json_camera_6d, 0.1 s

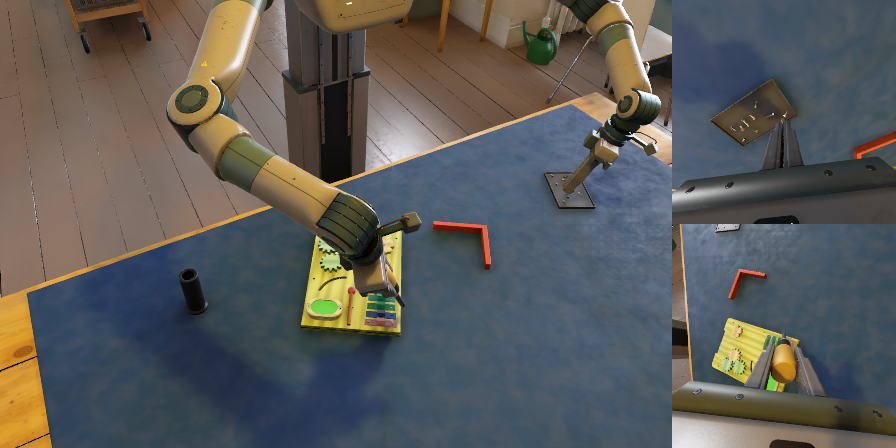R 94 105 1016, 30 41 86, 9 89 -45, 34. L 607 -96 1429, -32 65 69, -39 57 -72, 2. Base. Camera 1736, 0 -72 -69
{"right": {"position": [0.094, 0.105, 1.016], "rotation": [0.950, -0.215, -0.227, 0.093, 0.888, -0.450], "gripper": 0.034}, "left": {"position": [0.607, -0.096, 1.429], "rotation": [0.863, 0.500, -0.079, -0.395, 0.567, -0.723], "gripper": 0.002}, "base": [0.000, 0.000, 0.000]}

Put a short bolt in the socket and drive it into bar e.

{"right": {"position": [0.142, 0.066, 1.039], "rotation": [0.964, -0.185, -0.189, 0.085, 0.893, -0.442], "gripper": 0.000}, "left": {"position": [0.552, -0.081, 1.403], "rotation": [0.745, 0.567, -0.352, -0.602, 0.342, -0.722], "gripper": 0.000}, "base": [0.000, 0.000, 0.000]}
